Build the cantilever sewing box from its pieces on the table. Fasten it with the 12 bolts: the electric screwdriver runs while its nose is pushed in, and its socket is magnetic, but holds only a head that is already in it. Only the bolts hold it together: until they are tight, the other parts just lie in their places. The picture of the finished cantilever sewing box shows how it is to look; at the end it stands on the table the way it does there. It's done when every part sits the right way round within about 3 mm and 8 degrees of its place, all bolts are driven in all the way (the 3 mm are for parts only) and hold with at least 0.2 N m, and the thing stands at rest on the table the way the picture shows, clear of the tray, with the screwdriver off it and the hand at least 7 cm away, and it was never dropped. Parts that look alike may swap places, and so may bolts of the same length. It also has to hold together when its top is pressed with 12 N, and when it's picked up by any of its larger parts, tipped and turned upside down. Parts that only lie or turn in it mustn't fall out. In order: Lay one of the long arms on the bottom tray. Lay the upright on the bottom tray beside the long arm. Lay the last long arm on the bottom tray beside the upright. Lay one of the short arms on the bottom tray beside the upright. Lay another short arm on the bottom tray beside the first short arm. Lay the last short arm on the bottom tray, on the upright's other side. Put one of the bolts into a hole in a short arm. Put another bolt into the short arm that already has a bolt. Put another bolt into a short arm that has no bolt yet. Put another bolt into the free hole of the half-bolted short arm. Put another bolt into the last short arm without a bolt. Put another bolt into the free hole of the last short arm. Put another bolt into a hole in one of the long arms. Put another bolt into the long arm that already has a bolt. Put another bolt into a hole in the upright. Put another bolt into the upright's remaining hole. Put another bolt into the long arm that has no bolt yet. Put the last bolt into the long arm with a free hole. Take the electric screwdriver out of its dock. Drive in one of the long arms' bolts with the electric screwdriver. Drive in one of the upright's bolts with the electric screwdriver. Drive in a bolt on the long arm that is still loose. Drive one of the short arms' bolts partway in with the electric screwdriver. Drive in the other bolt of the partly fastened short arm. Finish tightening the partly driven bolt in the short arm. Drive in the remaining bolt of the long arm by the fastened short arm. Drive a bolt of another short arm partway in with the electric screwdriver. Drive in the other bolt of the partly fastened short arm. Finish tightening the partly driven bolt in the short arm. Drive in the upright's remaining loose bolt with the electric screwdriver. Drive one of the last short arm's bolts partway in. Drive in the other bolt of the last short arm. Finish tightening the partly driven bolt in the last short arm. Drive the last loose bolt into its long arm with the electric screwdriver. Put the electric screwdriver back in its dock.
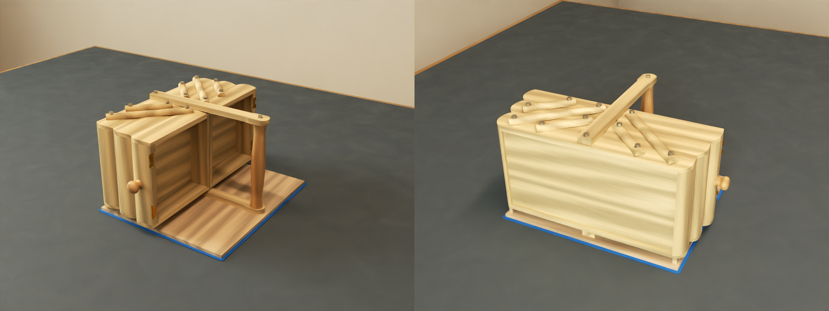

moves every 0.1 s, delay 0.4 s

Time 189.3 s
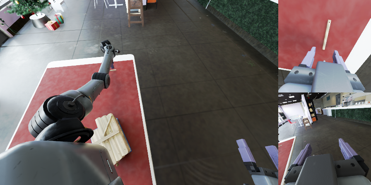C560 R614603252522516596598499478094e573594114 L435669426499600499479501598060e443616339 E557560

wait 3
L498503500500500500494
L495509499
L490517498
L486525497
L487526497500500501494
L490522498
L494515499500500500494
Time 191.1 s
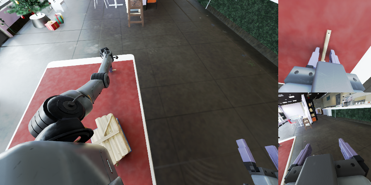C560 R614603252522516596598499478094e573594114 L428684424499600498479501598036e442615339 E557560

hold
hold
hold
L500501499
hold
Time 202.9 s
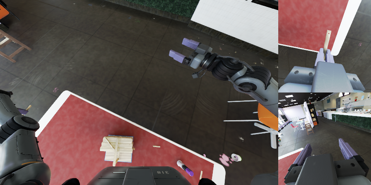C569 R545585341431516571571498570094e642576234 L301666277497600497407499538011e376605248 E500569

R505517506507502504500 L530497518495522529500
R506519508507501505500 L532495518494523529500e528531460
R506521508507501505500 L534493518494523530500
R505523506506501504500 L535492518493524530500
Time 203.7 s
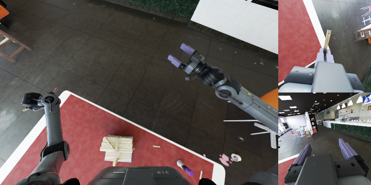C569 R548596346433497574574495567094e640584234 L321663289430571505460454580011e397640218 E500569

R502523496 L547493522495527526500e488489473
R501525494500501500500 L548494522496528526500
R500526493499502499500 L551494519496529525500
R500526493 L555495516497530524500
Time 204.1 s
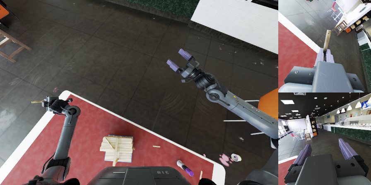C569 R550607347433491574574494567094e638590236 L338659297413539531513457589011e400642200 E500569

R499525491498501498500 L557497513498530522500
R499523490497501497500 L558499511498529520500e478482493
R499523489496501496500 L558499509498527518500
R499525489495501495500 L558498508499526516500
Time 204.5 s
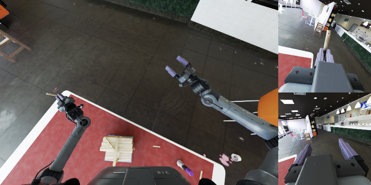C569 R550618345434491574575494566094e637595235 L359657306423510564560478576011e395637190 E500569

R499525488495502495500 L558500507498524513500
R498524486494501495500e503496497 L558501506496523510500e483487508
R497525484492501494500 L559501504494523508500
R497523483492501493500 L559500500492523507500
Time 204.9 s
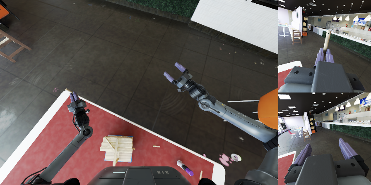C569 R550629340435496576576493565094e637596233 L384655311456494589589503545011e386630187 E500569

R496523481491500492500 L559501498488525505500
R497523482489499492500 L558502499485529503500
R497522483488498492500 L556501498484532503500
R496520483487498491500 L555501494484533502500
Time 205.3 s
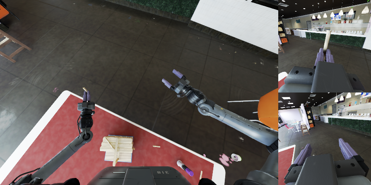C569 R549639334436509577576493564094e638595231 L410655313490495599597519511011e379625189 E500569

R496518483488498491500 L553502492484534500500
R497516484489498492500 L548502492485536499500
R497513488490498494500 L542502491486535499500
R498511491492498495500 L536502490487531499500
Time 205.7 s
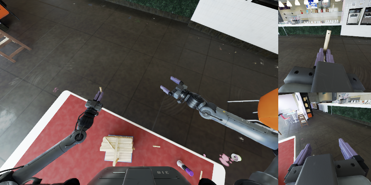C569 R548650326438528573575494566094e640593229 L436656312530515594592523467011e368612196 E500569

R498507493494498497500 L527501492490524499500
R499504496496499498500 L517501495493516500500
R499502498 L508501498496508500500
hold
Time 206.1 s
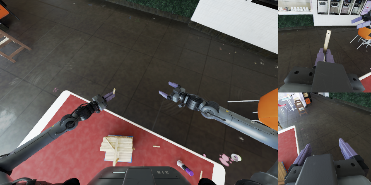C569 R547657319440547565572497569094e641590230 L458657308571531563563510423011e363605210 E500569

hold
hold
hold
hold
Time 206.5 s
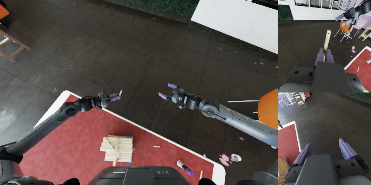C569 R546659317441553561571498570094e640590230 L467657305585536539542500409011e366608218 E500569

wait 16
B497497505
B487490519
B475481537
B466475550
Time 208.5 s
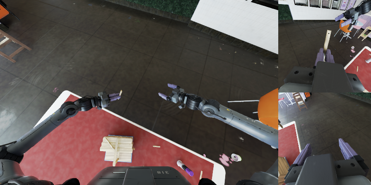C569 R546659317441553561571498570094e640590230 L466657306585536539542500409011e366608219 E500569

B465473552
B471478543
B483486526
hold
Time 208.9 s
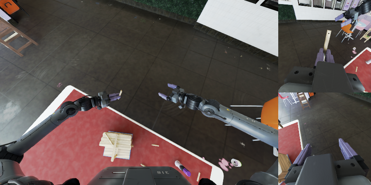C569 R547660314440553560570499571094e642591229 L467659302584536540543500410011e367609218 E500569

hold
L499499501500501500500
L500500499
hold
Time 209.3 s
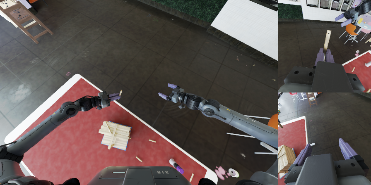C569 R545663313441553561571499570094e639594227 L466661302585536539542500409011e365612216 E500569

hold
hold
hold
hold
hold
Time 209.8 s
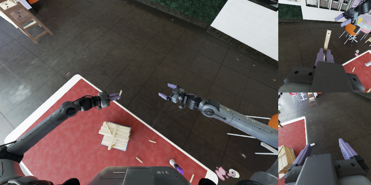C569 R545663314441553561571498570094e639594227 L466661303585536538541500409011e365612216 E500569

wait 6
L499502500501499501500
L496508500502498502500
L492517498503496505500
L487527495505493509500
L484536489505490512500
L484542481505489515500
L486542474503489517500
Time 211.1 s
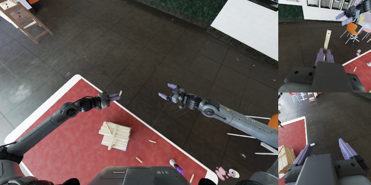C569 R545663314441553561571498570094e639594227 L464664303583538541543503410011e365612216 E500569

L489538468500489518500
L492535464497490518500
L495534462494491519500
L497532460491493520500
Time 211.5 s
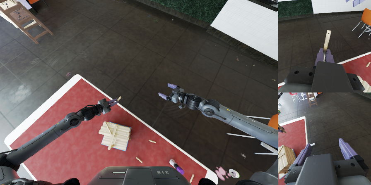C569 R545663314441553561571499570094e639594227 L458680297568549554553519417011e364612209 E500569

L499530457488494520500
L502528456484496519500
L506527453481497518500
L509524454479499516500
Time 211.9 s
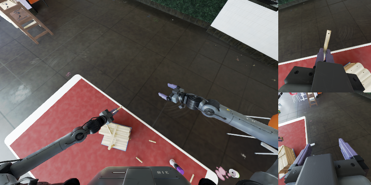C569 R545663314441553561571499570094e639594227 L454695281543568559557530423011e366615201 E500569

L509521456479501513500e527529490
L506518461479501511500e543536470
L505520464480501509500e564542453
L504524466480501508500
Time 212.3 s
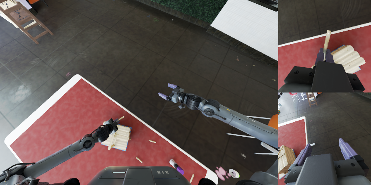C569 R545663314441553561571498570094e639594227 L455708260518590540553525419011e372623196 E500569

L502523476485501505500
L502519489492501503500
L500514498
L501509500499500500500
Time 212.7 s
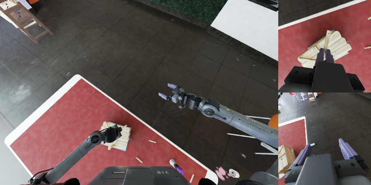C569 R545663314441553561571499570094e639594227 L458717243504599511549508413011e389637185 E500569

L500505500
hold
hold
hold
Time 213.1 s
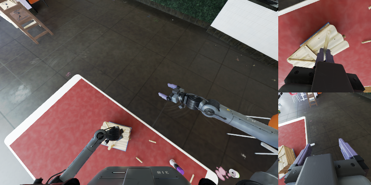C569 R545663314441553561571498570094e639594227 L458724239499600501548501412011e403644179 E500569

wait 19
L501503500
L501507500500500499500
L500509501
L499508501501500499500
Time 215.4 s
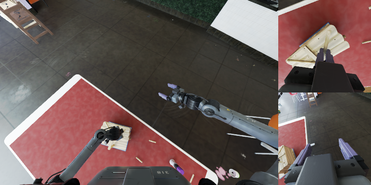C569 R545663314441553561571498570094e639594227 L458725239500600500548500412011e402644180 E500569

L499505500
hold
hold
hold
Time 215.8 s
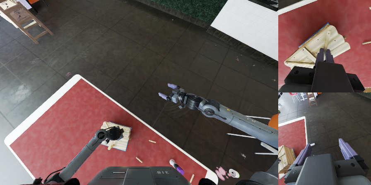C569 R545663314441553561571498570094e639594227 L459727239501600500548500412011e400644182 E500569

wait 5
L500502500
L500504500
L500505501
L500504500
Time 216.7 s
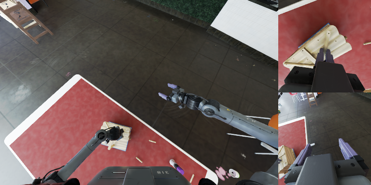C569 R545663314441553561571498570094e639594227 L458729239501600501548500412011e398643184 E500569

L500503500
hold
L500501500
hold
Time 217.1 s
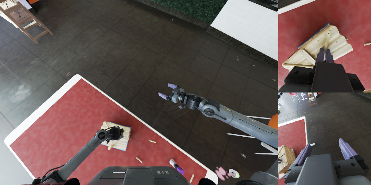C569 R545663314441553561571498570094e639594227 L458730239501600501548500412011e398643185 E500569

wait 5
L500502500
L500503500
hold
hold
hold
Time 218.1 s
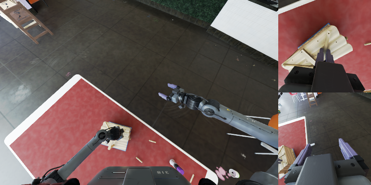C569 R545663314441553561571499570094e639594227 L459730239501600501548500412011e398643185 E500569

hold
hold
hold
hold
hold
L500503500500500500514
L500503500500500500506
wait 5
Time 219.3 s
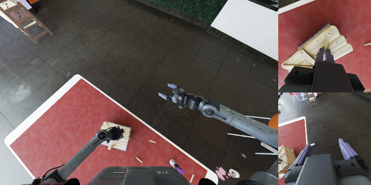C569 R545663314441553561571499570094e639594227 L459731239501600501548500412020e397643185 E500569

hold
hold
hold
hold
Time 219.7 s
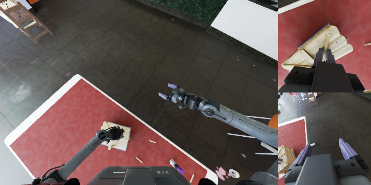C569 R545663314441553561571499570094e639594227 L458731239501600501548501412017e397643186 E500569

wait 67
L500499500500500499500
L500492500501500497500
L500483503504499495500
L499474508510498489500
L499469517515497483500
L497470527519497479500
L496473539522496477500
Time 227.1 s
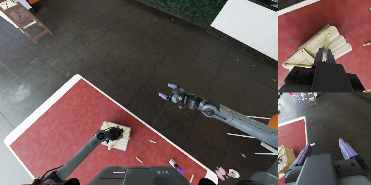C569 R545663314441553561571498570094e639594227 L459728239504600503548501412017e397642185 E500569

L491473548522495479500
L488473552520495481500
L487474552518495483500
L487474550516494485500
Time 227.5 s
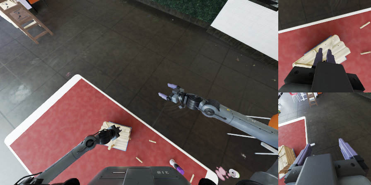C569 R545663314441553561571499570094e639594227 L458716248528592526553508416017e381630183 E500569

L490473548513494487500
L493471548511495488500
L494470547509495490500
L495469545507495492500
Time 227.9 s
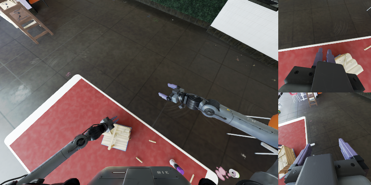C569 R545663314441553561571498570094e639594227 L453704270548571552562515423017e373621183 E500569

L499467542504496492500
L503465539501498493500
L503462536499499495500
L504461532497500496500
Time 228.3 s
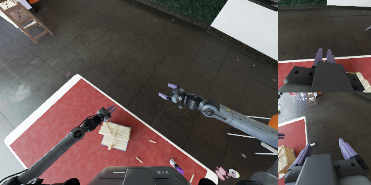C569 R545663314441553561571498570094e639594227 L450691291553553566571515431017e373623187 E500569

L507464526494502497500
L509469519493503498500
L507478512494503499500
L504488506496503500500
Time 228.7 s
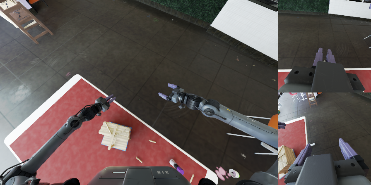C569 R545663314441553561571498570094e639594227 L451675308556547568574509433017e373625196 E500569

L501495503
L500499501499500500500
hold
hold
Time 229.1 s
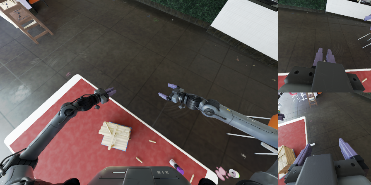C569 R545663314441553561571498570094e639594227 L454663315560552561571501430017e372624208 E500569

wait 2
B497500505
B489501517
B479501533
B470501547
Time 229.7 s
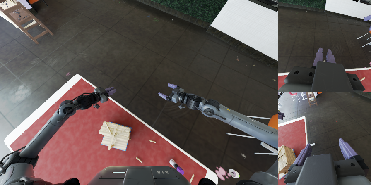C569 R545663314441553561571498570094e639594227 L454663316560553560571500430017e372623210 E500569

B462501558
L500500499 B458502566
B456501569
B457501567
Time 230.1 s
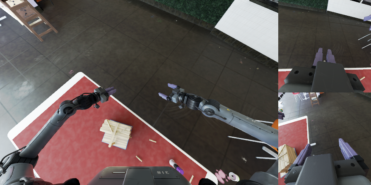C568 R544657317439553559569498572094e640589232 L453658316558552562573500432017e374619208 E500569

B461501560
B468501550
B476501537
B486500522
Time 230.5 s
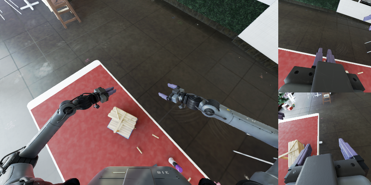C569 R544659314439553559569499572094e641590230 L453659313558553562573500432017e374620205 E500569

hold
hold
hold
hold
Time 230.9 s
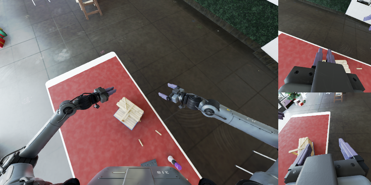C570 R541662315440553560570499571094e637593230 L450662315559553561572500431017e370623208 E500569

hold
hold
hold
hold
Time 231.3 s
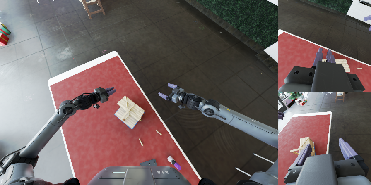C569 R543662316441553561571498570094e637593229 L452662317560552561571500430017e370623211 E500569

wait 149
R500500500500500500466
R500503497502498502500
R499508492505495504500
R498517483509492507500
R497525475514489510500
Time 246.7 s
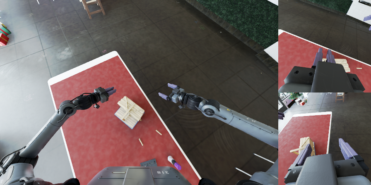C569 R543662316441553561571498570094e637593229 L452662317560552561571500430017e370623211 E500569

R498530468516488510500
R499532466516490508500
R499534467514494505500
R497537467512498502500
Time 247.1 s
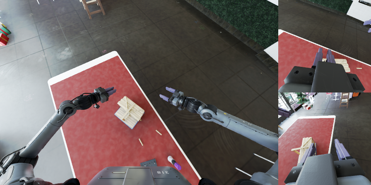C569 R542667311431542560564497576061e637595227 L452662317560552561571500430017e370623211 E500569

R499539467509502499500
R502541468507505497500
R504540468505507495500
R504539468502510492500e488522486
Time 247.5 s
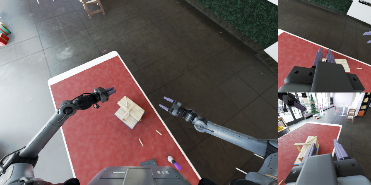C569 R542682296421521557555484582060e634605224 L452662317560553561571500430017e370623211 E500569

R505541468498512489500
R505543468495513486500
R505545467490513483500
R504545466486513481500
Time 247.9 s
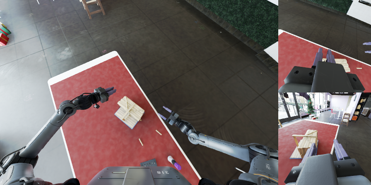C569 R542699282427520565560473575060e629617218 L452662317560553561571500430017e370623211 E500569

R503543468481512480500
R502542469477510479500e492509499
R504539468473507479500
R504537466469505481500
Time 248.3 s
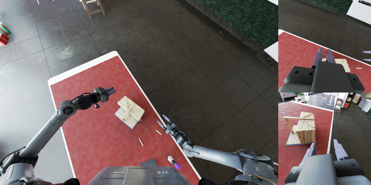C569 R545718268447542574567466567060e624625211 L452662317560553561571500430017e370623211 E500569

R505531469470504484500
R504525475472502487500
R504522478473501489500
R505522480474501490500
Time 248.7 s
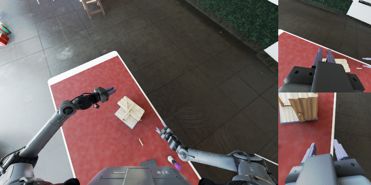C569 R546736253475578557565470570060e620629209 L452662317560552561571500430017e370623211 E500569

R504522482477500491500
R502520489484500494500
R501516495492501498500
R502512498
